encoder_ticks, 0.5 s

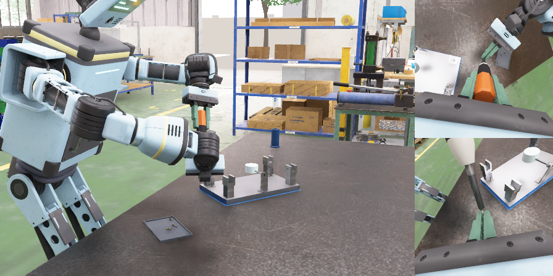R joints 97 36 -96 69 -43 68 -95, 531 -131 116, -26 72 -64, 94 34 0, 3. L joints 104 19 -76 99 -100 74 35, 500 -45 263, 17 -45 -88, -70 -68 21, 30. Torso joints 445. Base. Camera 919 -1448 558, -27 94 -22, 96 27 0
3155,2454,961,2830,1561,2818,972,3,3231,2269,1187,3174,909,2895,2444,30,445,0,0,2048

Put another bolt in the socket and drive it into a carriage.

3160,2458,962,2845,1560,2814,984,0,3230,2269,1187,3175,909,2893,2444,0,445,0,0,2048
